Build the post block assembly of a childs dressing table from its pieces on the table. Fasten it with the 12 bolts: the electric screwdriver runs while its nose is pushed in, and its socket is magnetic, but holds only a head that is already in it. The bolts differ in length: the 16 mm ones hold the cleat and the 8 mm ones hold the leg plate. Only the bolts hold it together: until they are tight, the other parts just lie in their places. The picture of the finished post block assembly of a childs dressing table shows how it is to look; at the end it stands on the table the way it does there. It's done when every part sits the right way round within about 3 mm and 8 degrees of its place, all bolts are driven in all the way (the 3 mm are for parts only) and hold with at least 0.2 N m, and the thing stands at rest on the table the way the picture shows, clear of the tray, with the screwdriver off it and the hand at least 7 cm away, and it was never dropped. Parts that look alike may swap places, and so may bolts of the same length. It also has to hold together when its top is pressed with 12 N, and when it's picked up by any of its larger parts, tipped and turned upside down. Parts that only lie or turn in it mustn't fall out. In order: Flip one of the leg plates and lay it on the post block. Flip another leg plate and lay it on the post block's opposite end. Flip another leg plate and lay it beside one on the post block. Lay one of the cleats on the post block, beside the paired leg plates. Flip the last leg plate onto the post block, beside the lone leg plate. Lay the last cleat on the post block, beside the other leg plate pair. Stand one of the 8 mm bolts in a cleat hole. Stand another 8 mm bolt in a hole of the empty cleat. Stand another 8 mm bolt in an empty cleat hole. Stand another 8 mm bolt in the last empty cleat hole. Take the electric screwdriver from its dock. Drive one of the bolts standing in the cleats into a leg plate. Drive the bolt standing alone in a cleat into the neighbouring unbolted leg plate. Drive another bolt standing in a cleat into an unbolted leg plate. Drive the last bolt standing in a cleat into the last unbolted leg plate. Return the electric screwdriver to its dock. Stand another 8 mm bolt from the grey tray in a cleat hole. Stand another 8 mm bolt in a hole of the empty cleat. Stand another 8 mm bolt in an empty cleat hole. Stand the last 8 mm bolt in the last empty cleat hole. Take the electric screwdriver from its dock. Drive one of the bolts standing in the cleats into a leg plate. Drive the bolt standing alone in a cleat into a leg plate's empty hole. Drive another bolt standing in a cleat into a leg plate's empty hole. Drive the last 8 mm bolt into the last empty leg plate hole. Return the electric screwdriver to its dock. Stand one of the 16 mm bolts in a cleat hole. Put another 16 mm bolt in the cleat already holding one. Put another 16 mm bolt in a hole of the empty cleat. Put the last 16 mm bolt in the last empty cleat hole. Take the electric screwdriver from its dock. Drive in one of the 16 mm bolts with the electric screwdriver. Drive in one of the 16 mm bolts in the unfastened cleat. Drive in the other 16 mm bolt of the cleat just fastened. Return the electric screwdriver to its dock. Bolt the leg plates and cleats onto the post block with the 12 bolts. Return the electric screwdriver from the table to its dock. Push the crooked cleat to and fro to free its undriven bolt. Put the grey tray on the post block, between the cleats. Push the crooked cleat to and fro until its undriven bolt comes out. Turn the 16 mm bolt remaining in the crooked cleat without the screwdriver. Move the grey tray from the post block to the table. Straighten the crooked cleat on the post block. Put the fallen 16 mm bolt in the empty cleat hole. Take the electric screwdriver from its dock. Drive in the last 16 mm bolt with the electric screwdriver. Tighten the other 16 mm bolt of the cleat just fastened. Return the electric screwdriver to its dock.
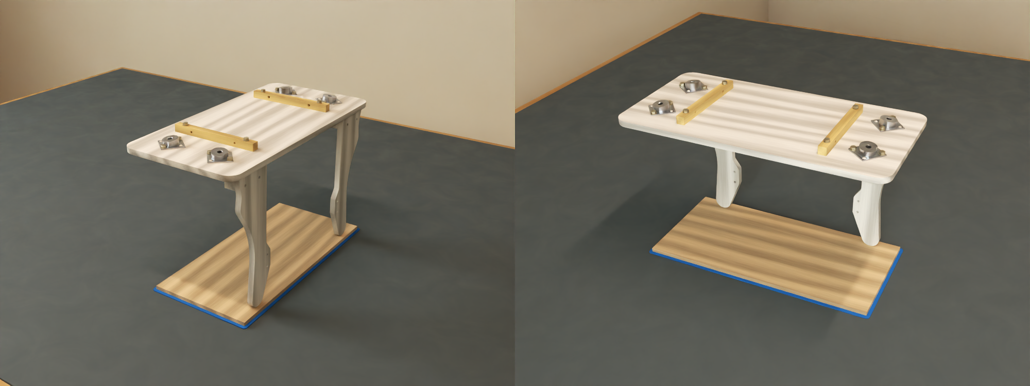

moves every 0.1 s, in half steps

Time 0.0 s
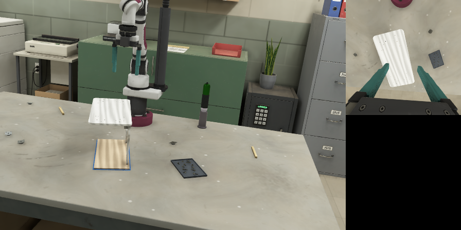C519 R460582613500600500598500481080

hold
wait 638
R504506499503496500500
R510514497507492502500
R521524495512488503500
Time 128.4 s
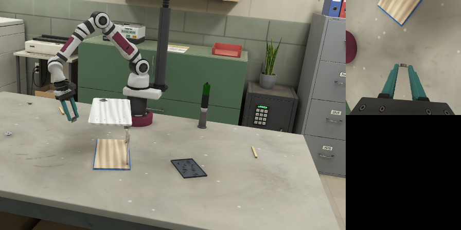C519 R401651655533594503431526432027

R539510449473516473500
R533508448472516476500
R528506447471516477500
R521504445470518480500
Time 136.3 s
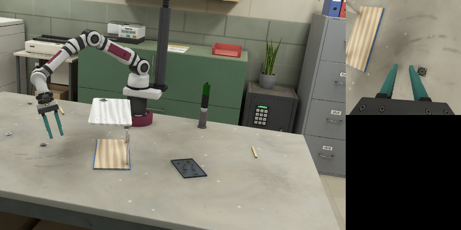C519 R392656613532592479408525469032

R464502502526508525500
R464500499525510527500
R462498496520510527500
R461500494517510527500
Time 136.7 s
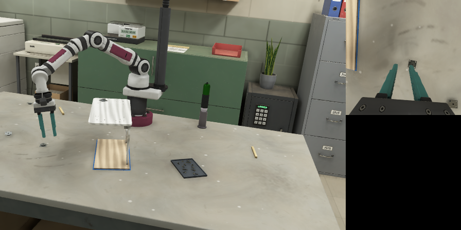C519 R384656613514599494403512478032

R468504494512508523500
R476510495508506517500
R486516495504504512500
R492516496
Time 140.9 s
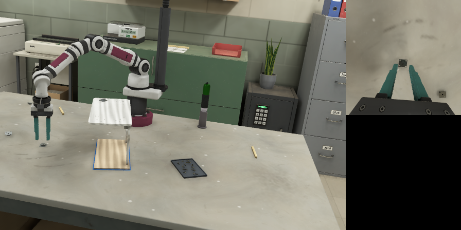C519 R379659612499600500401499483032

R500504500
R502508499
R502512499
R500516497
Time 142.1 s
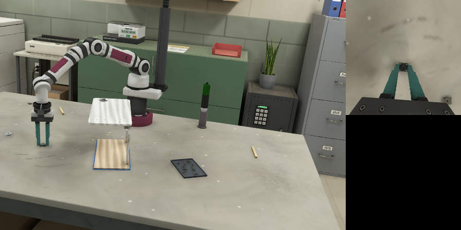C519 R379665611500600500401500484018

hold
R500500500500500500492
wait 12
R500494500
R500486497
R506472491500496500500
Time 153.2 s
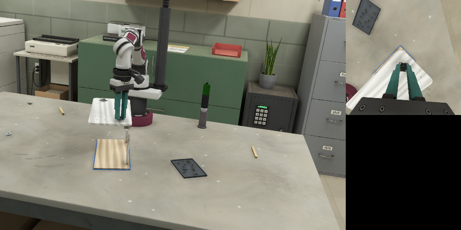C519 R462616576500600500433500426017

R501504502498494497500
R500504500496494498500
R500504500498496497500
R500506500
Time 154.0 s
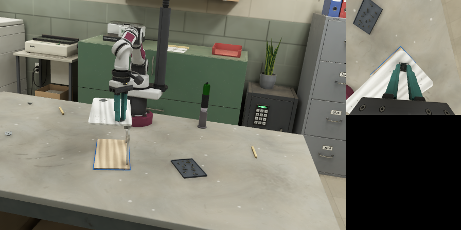C519 R462617576502600498436500423017

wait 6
R502502499500500500515
hold
hold
hold
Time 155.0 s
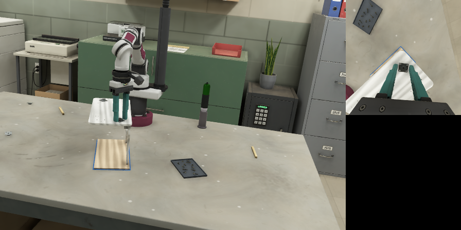C519 R462618576502600498436500423032

R500500500
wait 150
R500498500
R500492500
R499484498
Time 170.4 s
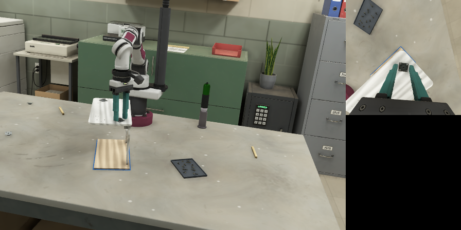C519 R462616576502600498436500423032

R496470491496498501500
R491462482490496500500
R482458469484490502500
R472458459480486503500
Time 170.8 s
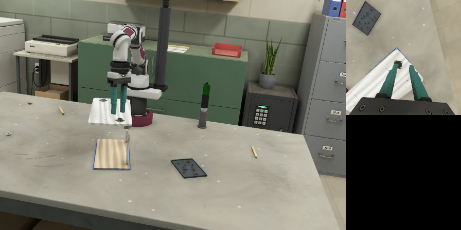C519 R459609571502599490440493421032

R460468453475482503500
R450478450474478505500
R443488453473474507500
R435494459476472511500
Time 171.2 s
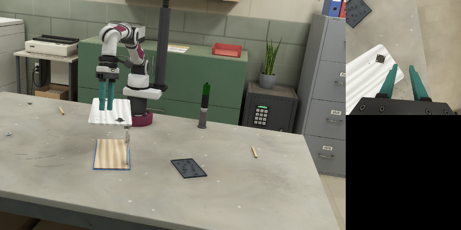C519 R450605562502597475452479415032

R429502468475472513500
R422508476476472515510
R415512483478472517500
R411518491480474520500
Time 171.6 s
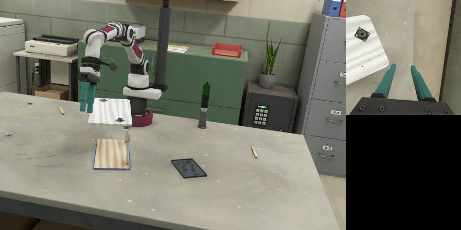C519 R434606557500592460473461412042

R408524501481476522500
R406530510482478523500
R402534518485480526500
R399534525486482528500
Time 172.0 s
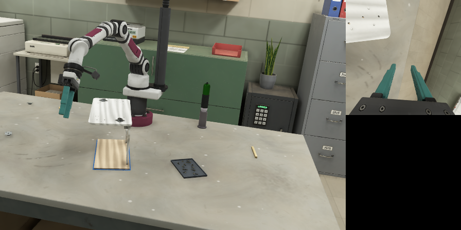C519 R412613558492584447498446416042

R398536531488486531500
R399538535491490532500
R401538541495494531500
R404536549498496531500
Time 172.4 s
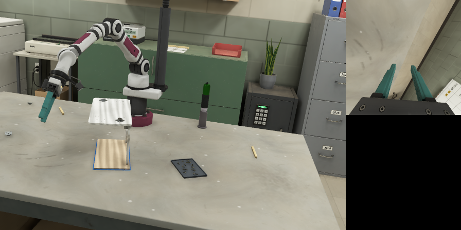C519 R394619564481578441514443419042

R410536557501498532500
R414534562501498532500
R416532568504500532500
R415534573508502531500
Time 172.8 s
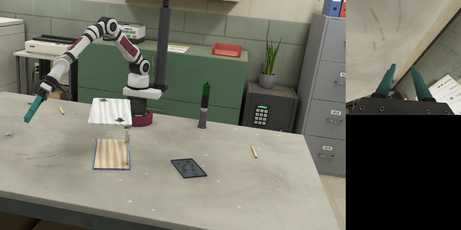C519 R373627578464572441530449419042

R418538578511504532500
R422540583513504530500
R427538589516504528500
R432538596519506528500
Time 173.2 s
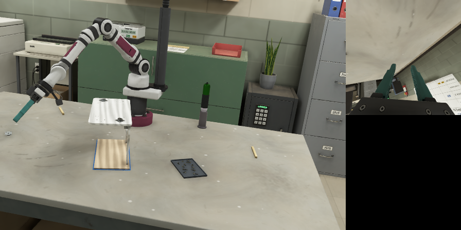C519 R357634593448567447538463415042

R435536600521508529500
R439534602523508528500
R445530603526508525500
R452530603528508524500
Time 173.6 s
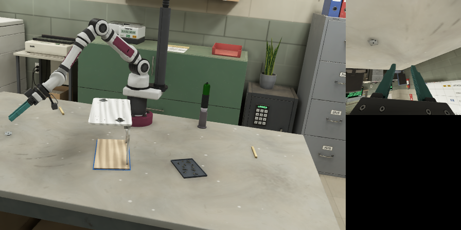C519 R345640614433563461539485409042

R461532601528508521500
R468532591526508518500
R477532569521506515500
R487530547514504509500
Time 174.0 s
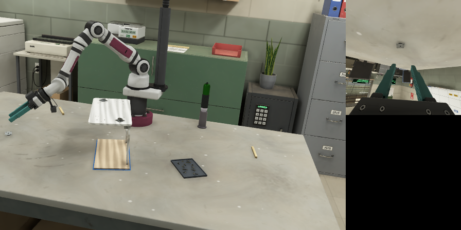C519 R338646630424560473537504407042

R495524524509504506500
R497516510
R500508503
hold
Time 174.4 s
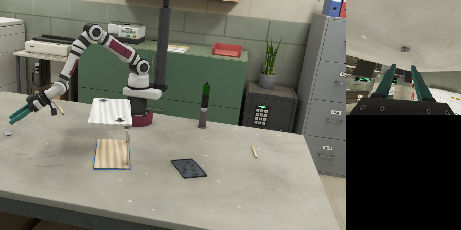C519 R338649632423559476535507407042

hold
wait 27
R500500500500500500495
R500504500
R497510500
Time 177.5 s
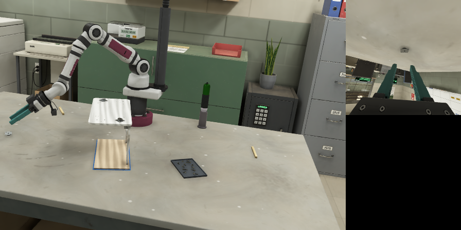C519 R338650632423559476535507407037

R494522499
R493532500
R491540502
R488544501
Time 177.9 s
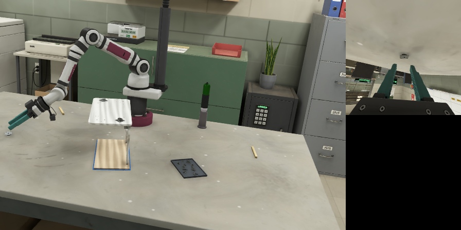C519 R336656632423559476535507407037

R488542501
R494532502
R498520501
R500512500
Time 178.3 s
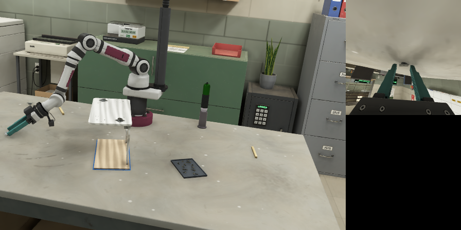C519 R335663632423559476535507407037

hold
hold
R500500500500500500487
hold
hold
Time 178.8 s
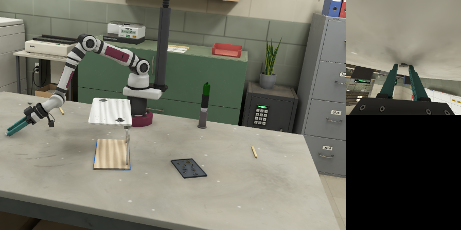C519 R335664632423559476535507407027

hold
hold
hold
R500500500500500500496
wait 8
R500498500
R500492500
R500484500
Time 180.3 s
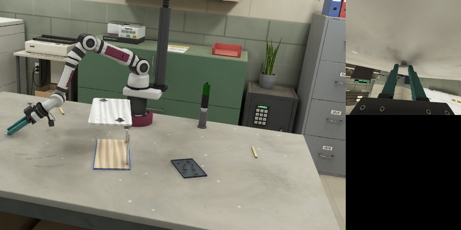C519 R335662632423559476535507407026

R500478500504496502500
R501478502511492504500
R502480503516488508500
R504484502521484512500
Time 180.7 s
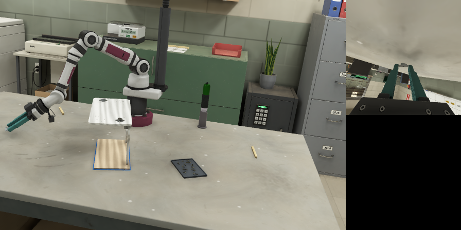C519 R335658633422558475541517410027

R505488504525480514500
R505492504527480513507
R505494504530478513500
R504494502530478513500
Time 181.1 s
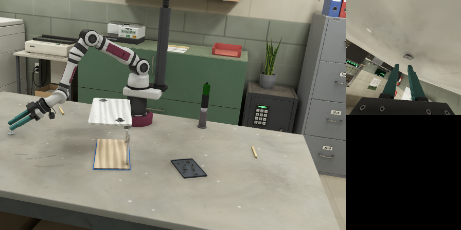C519 R336656633421555474550536421024

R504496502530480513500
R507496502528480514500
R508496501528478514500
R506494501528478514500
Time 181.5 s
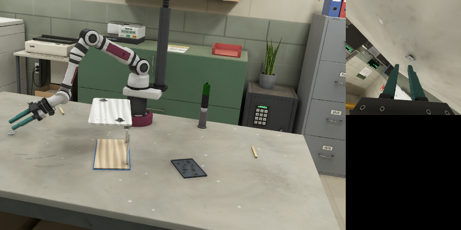C519 R337655634419552473557556439024

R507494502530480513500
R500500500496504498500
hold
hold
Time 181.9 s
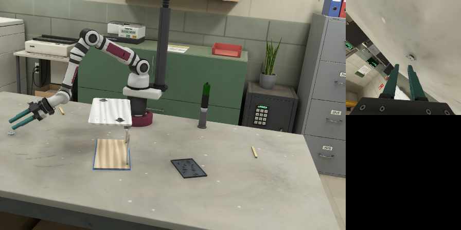C519 R338655634419552473557559443024

R500502500
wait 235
R500500500500500500518
R500498500496502498500
R500494500493504498500
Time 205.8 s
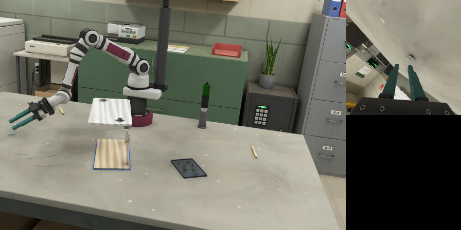C519 R338655634419552473557557441032

R500492500489508496500
R501488502484512492500
R501484502477516489500
R501482502473518487500
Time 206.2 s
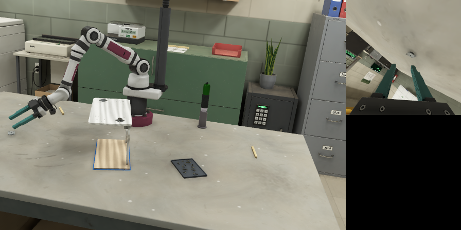C519 R338652634420554473554545429042

R501480502473518487500
R501478502473518487500
R501480502474520485500
R503480500474520485500
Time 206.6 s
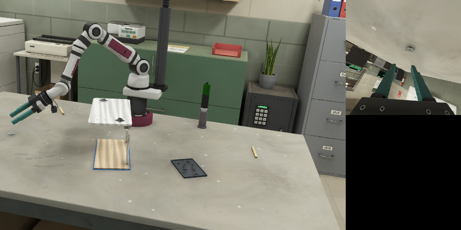C519 R338648634422557474547525415042

R504486499476518488500
R506494501477516489500
R503502500482512493500
R503508500488508494500
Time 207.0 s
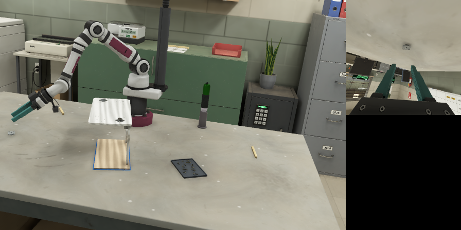C519 R339647634423558474539510408042

R503512500
R501514502497502500500
hold
hold
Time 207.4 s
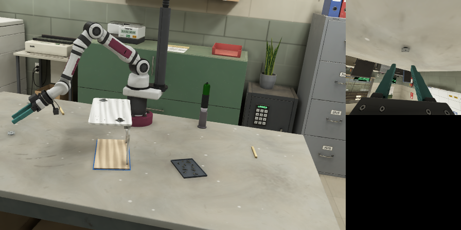C519 R339649635423559474537507407042

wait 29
R500502500500500500495
R499506498
R499512498
R496524498
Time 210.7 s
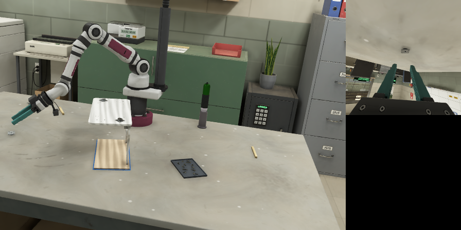C519 R339651634423559474537507407037

R493536498
R492542499
R494544499
R496538498
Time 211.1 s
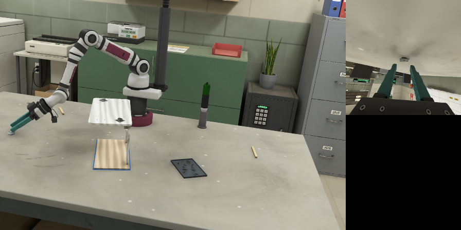C519 R338659634423559474537507407037

R499530498
R499518498
R500510500
hold
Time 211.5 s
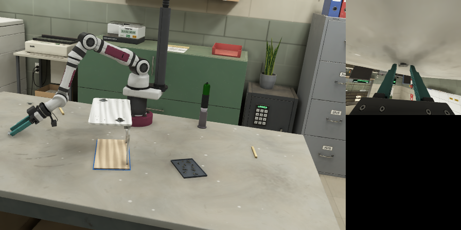C519 R337663634423559474537507407037

R500502500
R500500500500500500487
hold
R500500500
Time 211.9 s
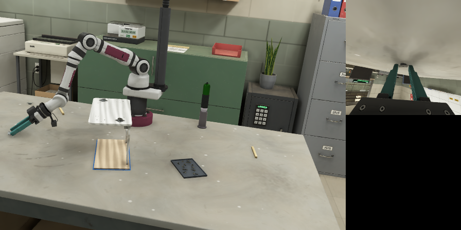C519 R337663634423558474537507407026

hold
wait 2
R500502500502500499497
hold
hold
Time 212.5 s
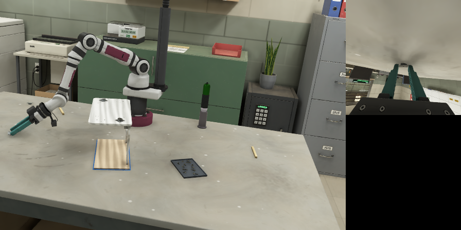C519 R337663634423559474537507407026

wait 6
R500498500
R500494500
R503486500
R504480502504498502500
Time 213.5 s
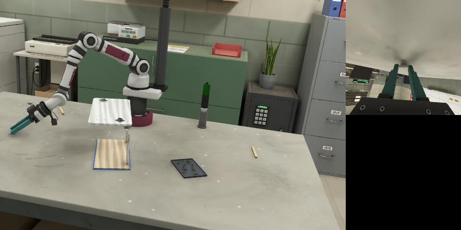C519 R338662634424559474537507407026

R510476503510494503500
R515480504516488505500
R521484505523484508500
R525490507527482510500
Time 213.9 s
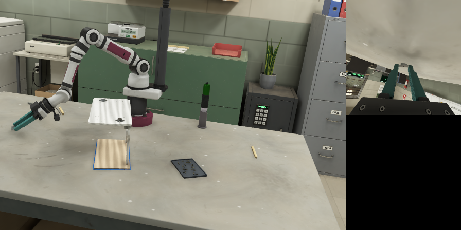C519 R341658635423559474544519412026

R528492507530480510500
R528496507530480510500
R526496505530480510500
R526496508530480510500
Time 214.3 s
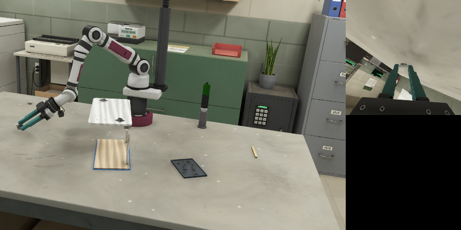C519 R347656636422558476554543428026

R527496510530478510500
R527496510530478510500
R526496508530480510500
R523496508532480509500
